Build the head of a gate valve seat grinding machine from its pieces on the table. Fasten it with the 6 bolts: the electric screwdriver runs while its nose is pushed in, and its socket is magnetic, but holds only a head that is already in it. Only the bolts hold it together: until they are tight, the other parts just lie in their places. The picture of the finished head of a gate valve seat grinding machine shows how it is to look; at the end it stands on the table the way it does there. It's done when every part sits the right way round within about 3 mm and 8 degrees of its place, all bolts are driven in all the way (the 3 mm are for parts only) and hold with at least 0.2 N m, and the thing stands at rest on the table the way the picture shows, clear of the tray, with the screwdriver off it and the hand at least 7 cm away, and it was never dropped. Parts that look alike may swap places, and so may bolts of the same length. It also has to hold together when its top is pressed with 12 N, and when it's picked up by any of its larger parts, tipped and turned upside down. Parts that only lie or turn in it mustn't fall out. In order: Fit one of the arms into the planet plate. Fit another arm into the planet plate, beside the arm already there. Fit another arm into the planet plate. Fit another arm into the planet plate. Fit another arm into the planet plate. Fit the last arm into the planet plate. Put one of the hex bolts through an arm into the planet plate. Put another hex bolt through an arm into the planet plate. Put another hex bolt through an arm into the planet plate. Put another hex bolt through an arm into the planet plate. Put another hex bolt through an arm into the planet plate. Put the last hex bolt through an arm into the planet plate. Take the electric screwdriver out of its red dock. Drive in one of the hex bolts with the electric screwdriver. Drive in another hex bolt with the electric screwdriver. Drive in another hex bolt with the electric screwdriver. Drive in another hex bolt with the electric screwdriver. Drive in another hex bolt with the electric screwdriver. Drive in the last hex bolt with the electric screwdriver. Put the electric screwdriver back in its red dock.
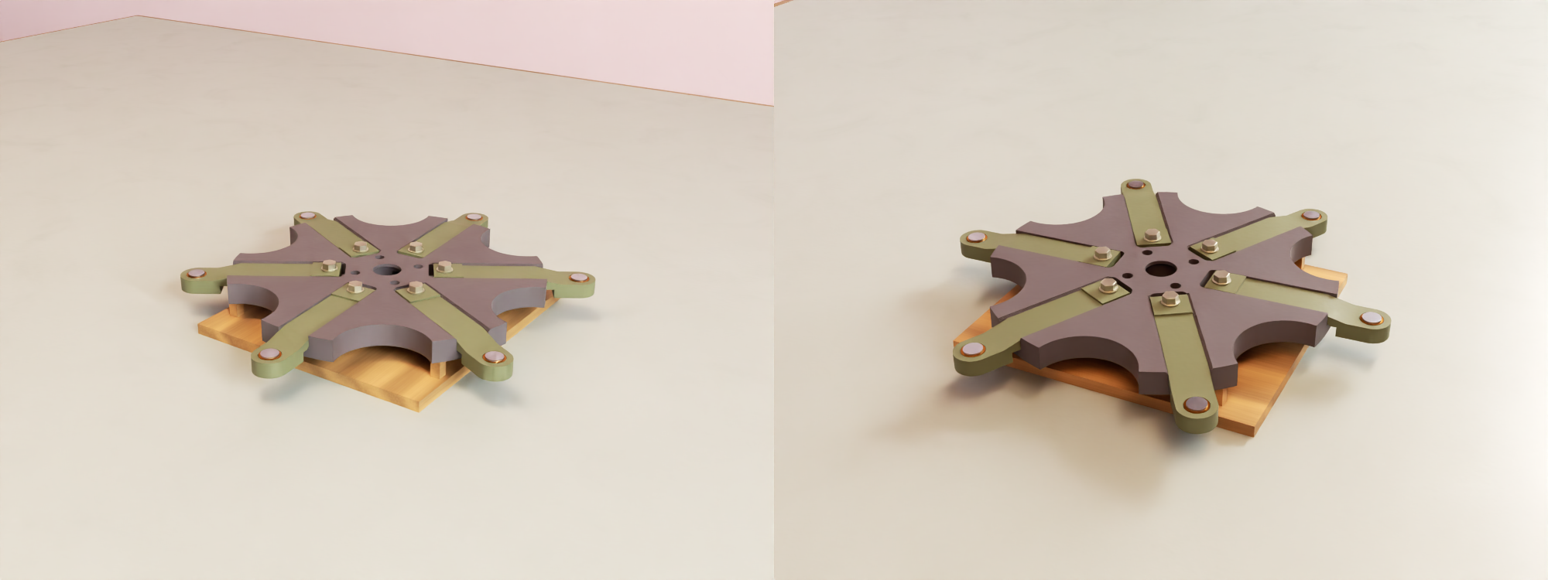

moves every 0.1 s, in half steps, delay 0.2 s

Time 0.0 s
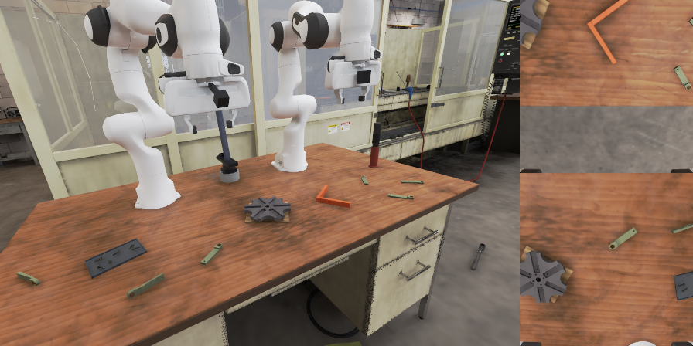C520 R469529403500600500411500454080e388456489 L572524456500600500589500546080e541455571

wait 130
R500504500500498500500
R498522499498488501500
R494546498498474501460
R490572499497454503460
R487590501494438507460
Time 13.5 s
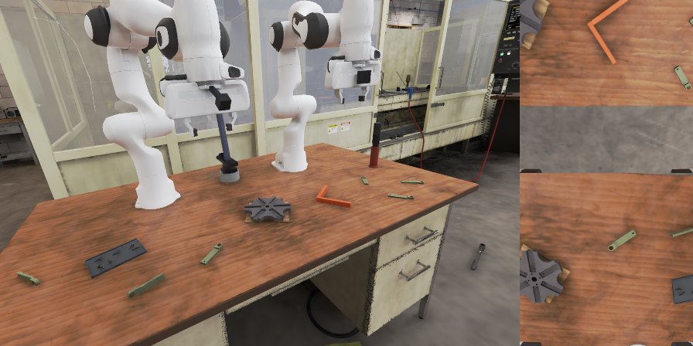C520 R468536402500600499419499442079e388456488 L572524456500600500589500546080e541455571

R485596502492428508462
R485590502492424508500
R485584500493424509500
R487582501495424511500
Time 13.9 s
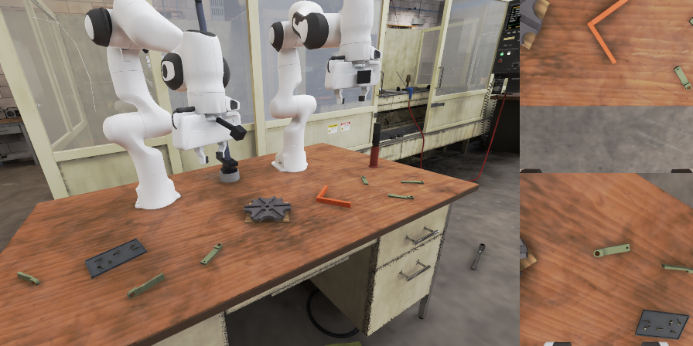C520 R466553403496600493455492411034e391456485 L572524456500600500589500546080e541455571

R485580500494426513500
R487580503496426513500
R487582503498426514500
R487582501498424516500
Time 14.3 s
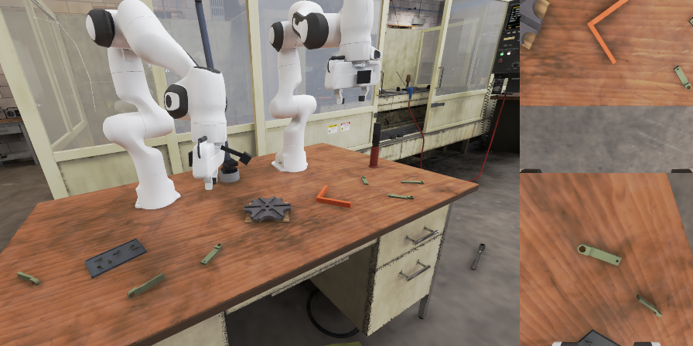C520 R463571403492599486511487401034e395458480 L572524456500600500589500546080e541455571

R488584499497426518500
R490586497497428518500
R490590497499432518500
R490590499501438519500
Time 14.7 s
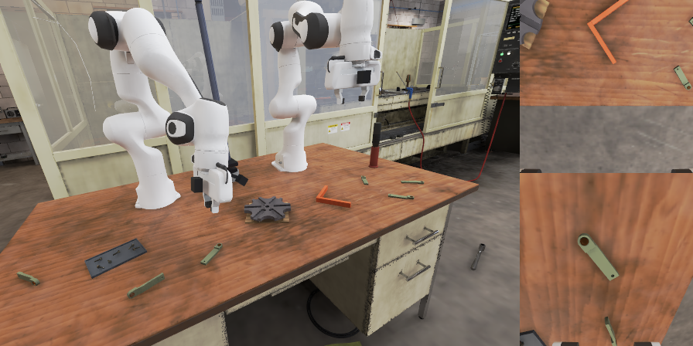C520 R460589403489597479564491424034e402462470 L572524456500600500589500546080e541455571

R492576500501456513500
R496554499500474506500
R498534499499490502500
R499522502
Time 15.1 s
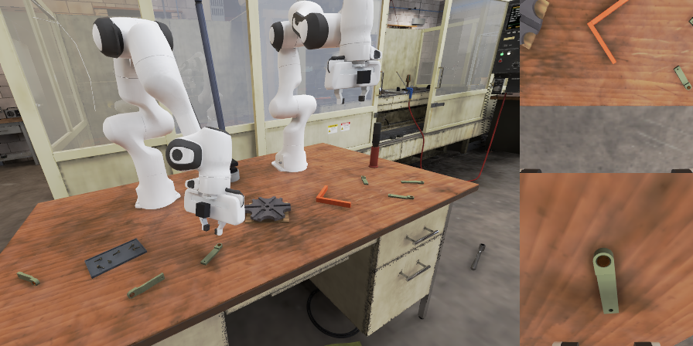C520 R459605402487596476587499451034e410468460 L572524456500600500589500546080e541455571

R500510500500500500500
R500502500500500500500
hold
hold
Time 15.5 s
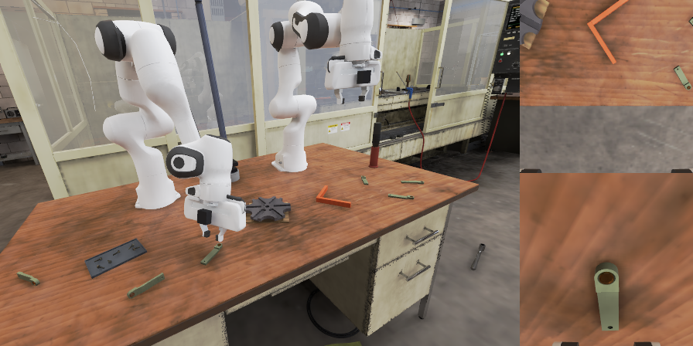C520 R459608403487596475588500452034e411470459 L572524456500600500589500546080e541455571

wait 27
R499502496
R495512488500496500500
R489522478500494500500
R488530476500492500500
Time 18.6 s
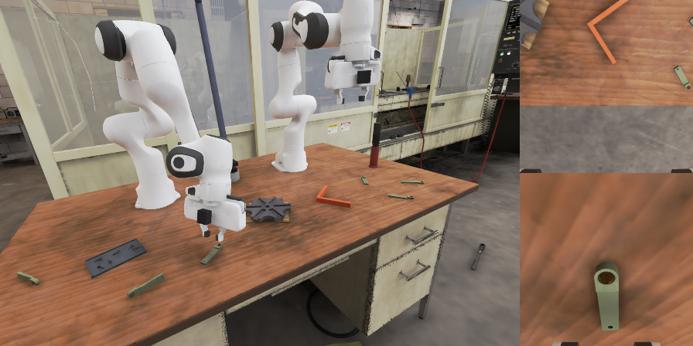C520 R459608402487596475588500452034e412470458 L572524456500600500589500546080e541455571

R491530479498494499500
R495530488
R499524498500498500500
R498518499
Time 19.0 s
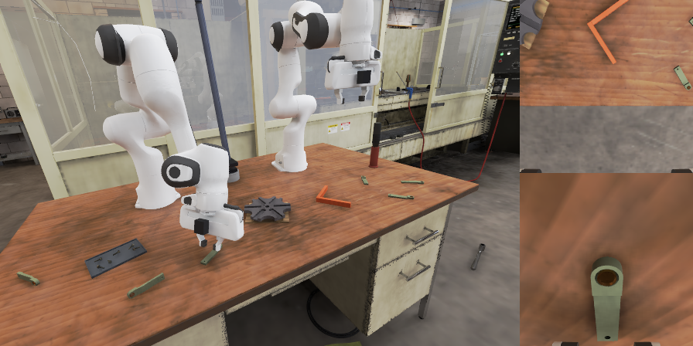C520 R456615397488596474590499456034e415475453 L572524456500600500589500546080e541455571

R500514500
R500510500
R500508500
hold
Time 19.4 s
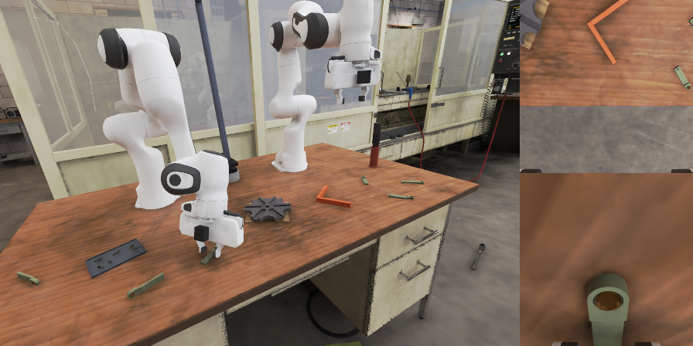C520 R456618397488596474590500457034e416477451 L572524456500600500589500546080e541455571

hold
R500500500500500500466
hold
hold
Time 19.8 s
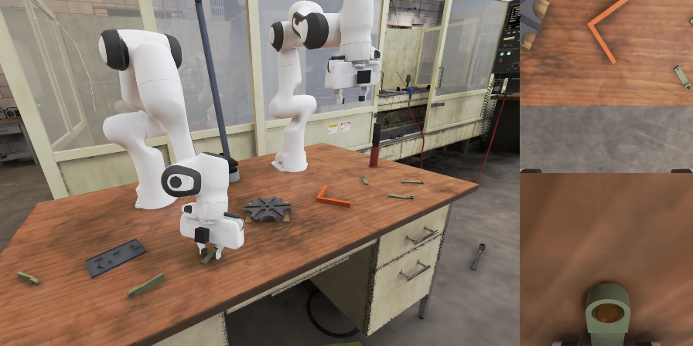C520 R456619397488596474590500457034e417477451 L572524456500600500589500546080e541455571

hold
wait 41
R500496500 L499502498
R500480500 L487512488494502507500
R501458502502502499500 L471526477487506515460
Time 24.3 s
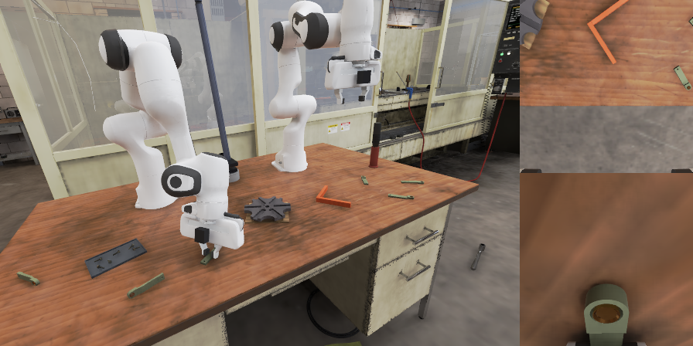C520 R456619397488596474590500457017e417477451 L572524456500600500589500546080e541455571

R518446517517510490500 L451544468477512525460
R536446535533518480500 L434558461466516534460
R551454547544526475500 L425562465458518540471
R562460554551530475500 L426560473453518543500
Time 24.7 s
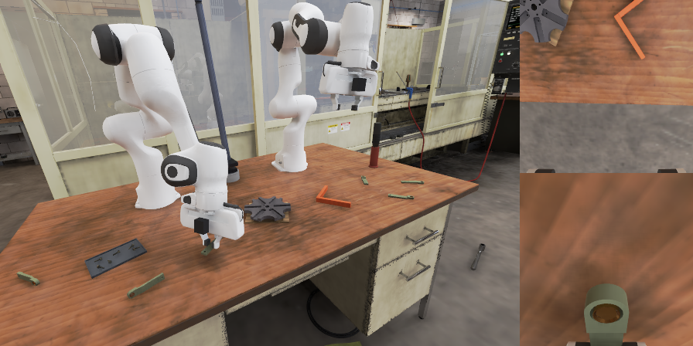C520 R461608402496599490586499448017e408471454 L560534448478596481590527534041e542456570

R563464557554530476500 L431556481449516542500
R560464552553528479500 L433556488450514540500
R556464547555528482500 L433554494453512537500
R552460545556526484500 L432554498451510536500
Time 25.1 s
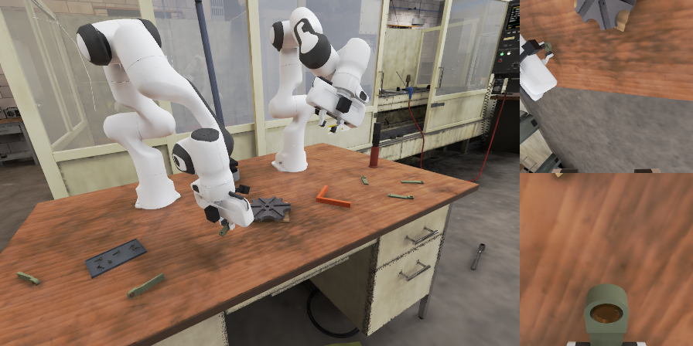C520 R472601412511597523574507433017e401470452 L547544444451576458581558510034e542456568

R548458544558526485500 L432552500449510536500
R550456545561526488500 L427552503451508534500
R555452550569526490500 L422552503452506532500
R562444554575524492500 L427546503457504528500
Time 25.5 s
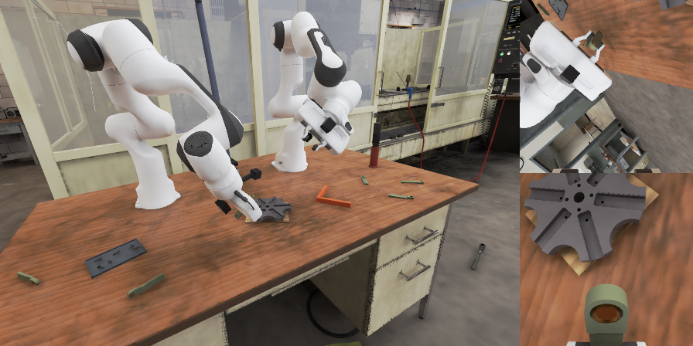C520 R483592422527579556562530427017e397473446 L532556444431543441563575480034e544457560

R563438557576520494500 L443534497470500519500
R560438554569516496500 L460516493482500512500
R555446548558512499500 L475508491
R545456539546508500500 L488504492
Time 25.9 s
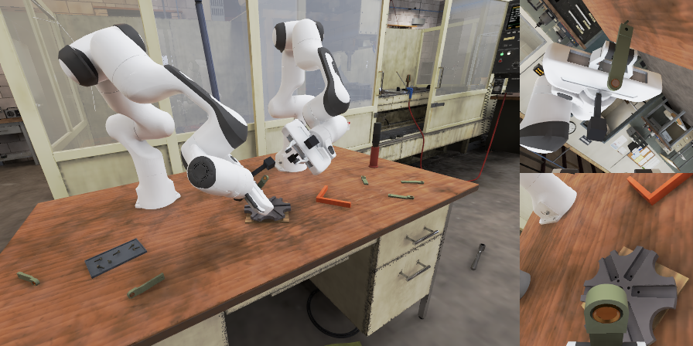C520 R496579434540541582553563443017e395481436 L519563444426518435552576461034e544461549

R535466532535504499500
R523476521523502498500
R510488509511502499500 L500498500
hold
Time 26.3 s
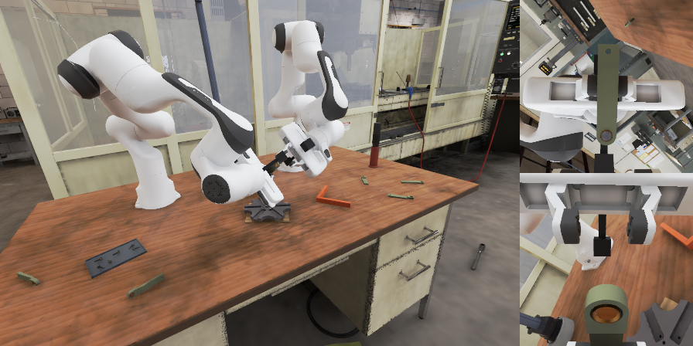C520 R504572441543518589551576460017e396487432 L518564443425517435551576461034e544461547

hold
hold
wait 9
L491500489
L477500477
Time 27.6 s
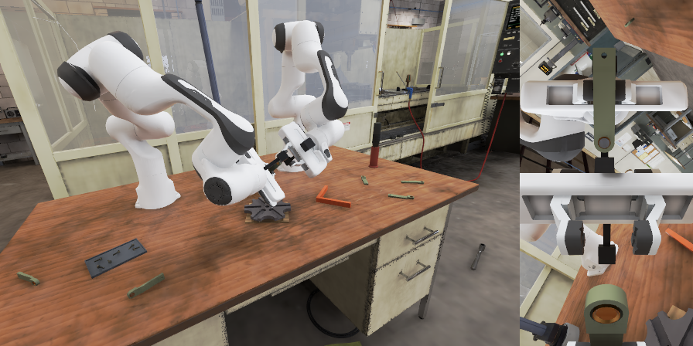C520 R504571441544517588551576460017e396487432 L518564443425517435551576461034e544461547

L468502473
L471504476
L476504481
L485504486
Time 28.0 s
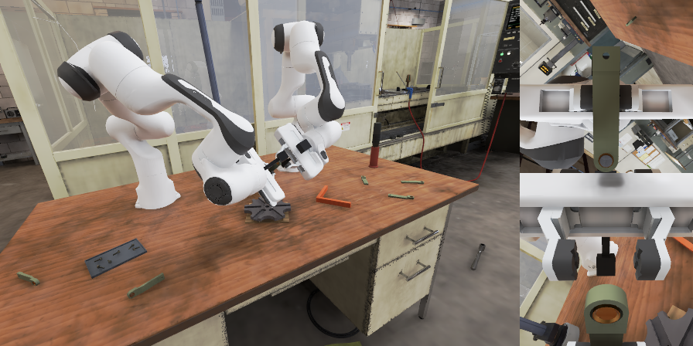C520 R504571441543517588551576460017e396487432 L512564438425517436551576461034e542463544

L492502492
hold
hold
L499500502500500500466
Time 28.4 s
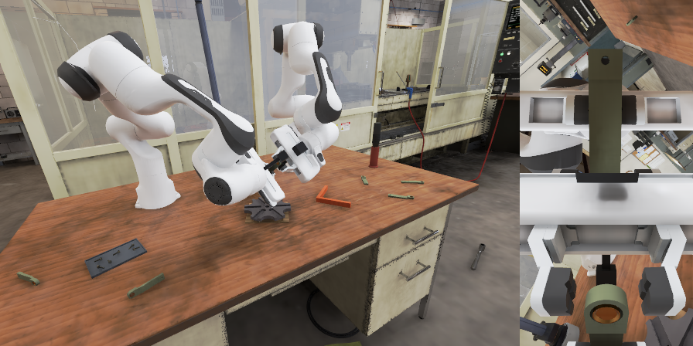C520 R504571441544517588551576460017e396487432 L510564436425517435551576461034e542463542

hold
hold
hold
hold
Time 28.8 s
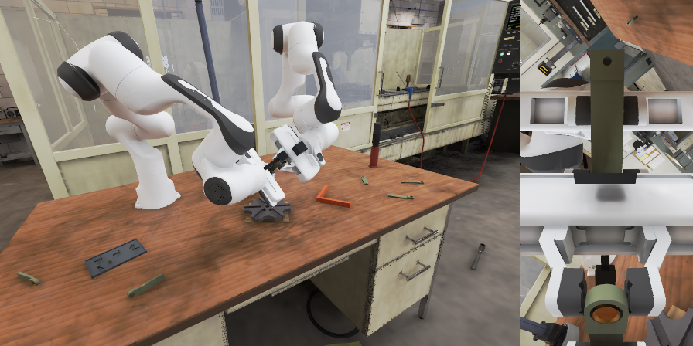C520 R504571441544517588551576460017e396487432 L510564436425517435551576461017e542463542

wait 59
R502500501502500501517
hold
L498500499
hold
hold
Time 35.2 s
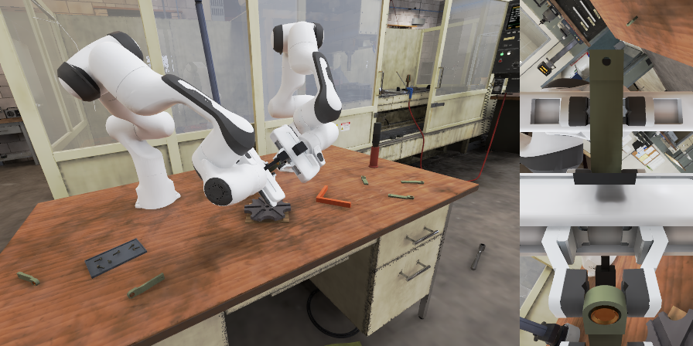C520 R504571441544517588551577461034e396487431 L510564436425517436551576461017e542463542

hold
R494498492 L504504507502500499500
R487496473 L513510522509500496500
R473496449494500500500 L515528527524500490500
R455498431482498503500 L508556515545502479500
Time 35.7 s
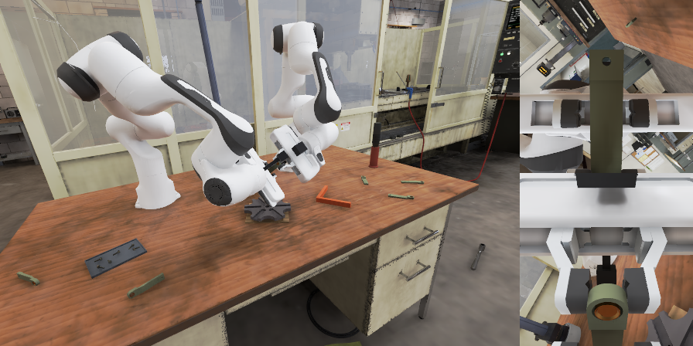C520 R503571439544516588551577461034e395487431 L511566438426520436552577463017e542463543

R440504423471496507500 L500572500560502471500
R430512425462494508500 L498570491565498468500
R427518434456492509500 L497562487563496466500
R431520443454492510500 L495554486557494466500
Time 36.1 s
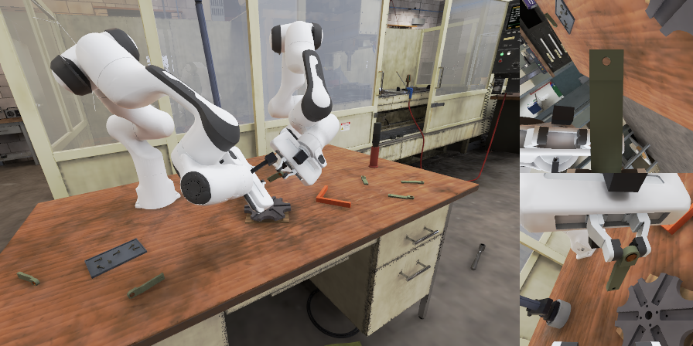C520 R491572424541535585549570448034e391482435 L512579439432555452565575493017e539464540

R434522453454490510500 L494550486550492468500e464524465
R434524453453488512500 L495550486550492468500e449528465
R430526452451488513500 L495550486551492466500e435534463
R425526448446486516500 L497552487551492464500
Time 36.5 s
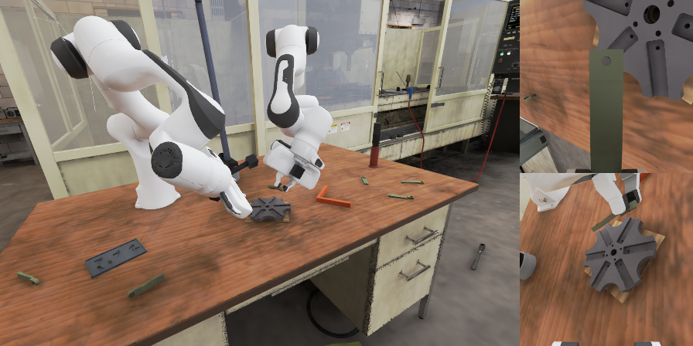C520 R476577412532564570549552430034e390473444 L511590436450584478580555525017e532470532

R418528442441482519500 L497560487552492462500e439556452
R415530439440478521500 L503562490547490463500
R413532439440478523500 L500554494535494472500
R413532441441478525500 L501540496519496484500
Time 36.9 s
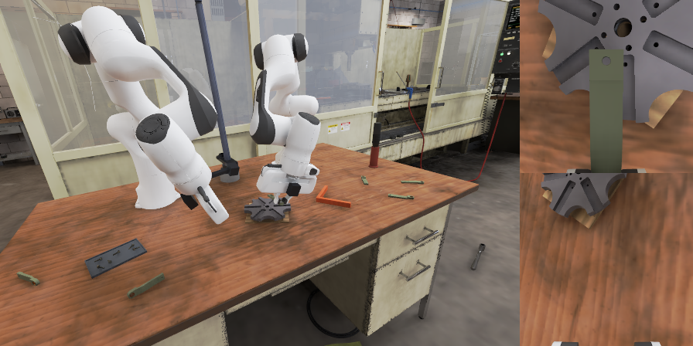C520 R459583400516590541553527420034e391466454 L511603434475596511588518545017e519481522

R415534441445476526500 L500528500508498494500
R417536442449476525500 L500514500
R417540442456478525500 L500506500
R419548447463482523500
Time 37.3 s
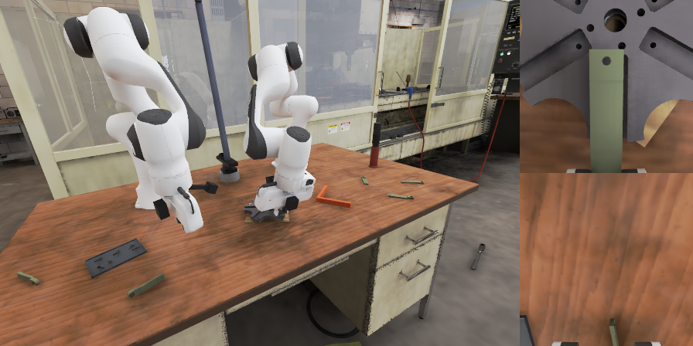C520 R440590386495600504564506423034e391464458 L511609433482596519588507548017e516487518

R428556453472484517500 L500500500
R444558464484486512500
R467554478492490506500
R488544492
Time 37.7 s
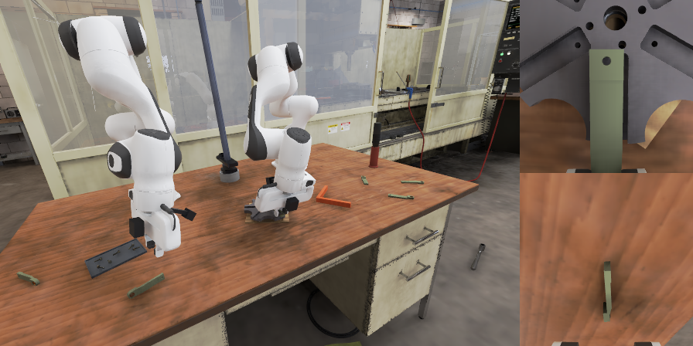C520 R425601376484597483572500431034e390468451 L511609433481596519588508548017e516487518

R497530497
R500518500
hold
hold
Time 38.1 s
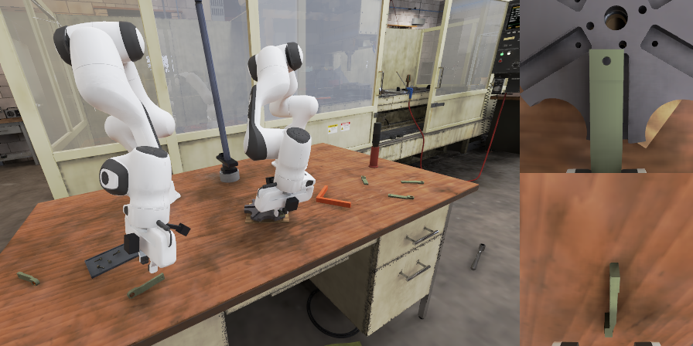C520 R423608375483597481574499432034e391472445 L511609433481596519588508548017e516487518

hold
R500500500
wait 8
L500502500
L502506501
L504510501
L504510499
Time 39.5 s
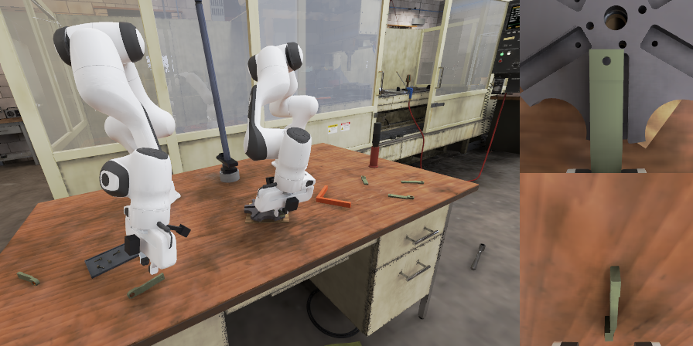C520 R423608375483597481574499432034e391472445 L511610433481596519588508548017e516487518

L502512499
L502510499
L502510499500498500500
L502508499
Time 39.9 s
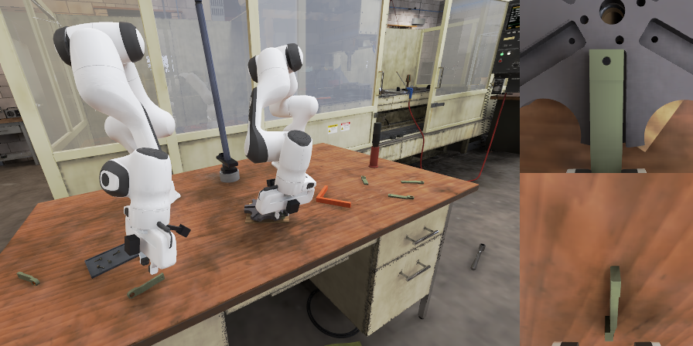C520 R423608375483597481574499432034e391472445 L512612433481596519588507548017e516489517

L500508500
L500504500
hold
L504500501
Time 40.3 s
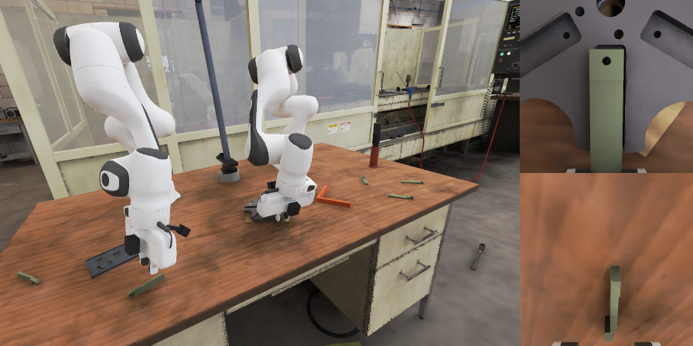C520 R423608375483597481574499432034e391472445 L512614433481596519587508548017e516489516

L504502501
hold
L500504500503500497500
L498504499504500495500
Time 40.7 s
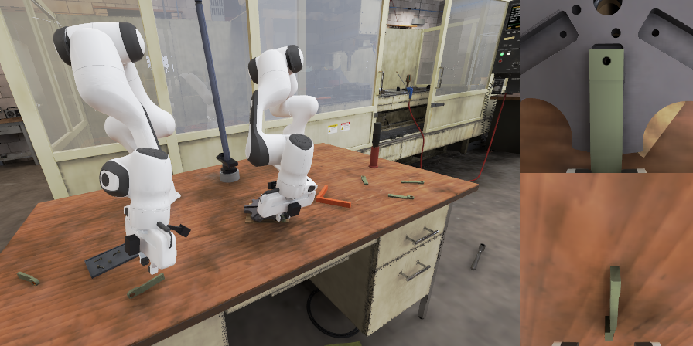C520 R423608375483597481574499432034e391472445 L513614433481596519587508548017e516490516

L498504501504500495500
L499504502504500495500
L500504500504500495500
hold
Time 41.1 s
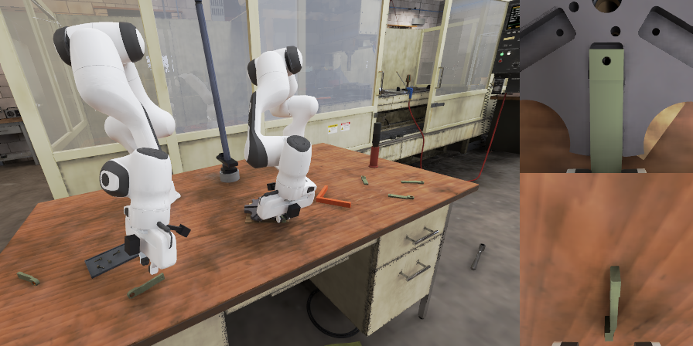C520 R423608375483597481574499432034e391472445 L512615433485597521587503548017e515491515

L500500500501500498500
hold
hold
hold
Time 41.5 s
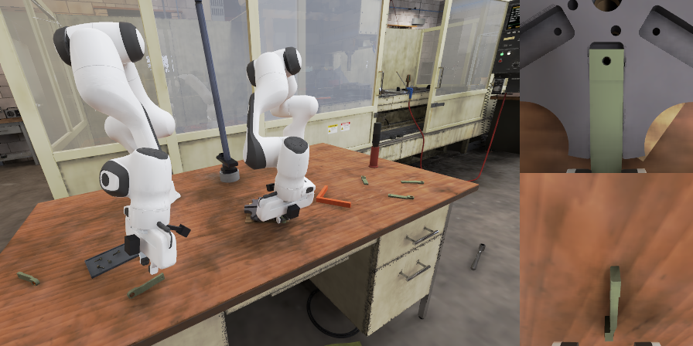C520 R423608375483597481574499432034e391472445 L512616433487597522588501548017e514491515

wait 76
R502502501 L500500500500500500515
R511516505 L500500500500500500513
R522532512
R520542512
R511540505
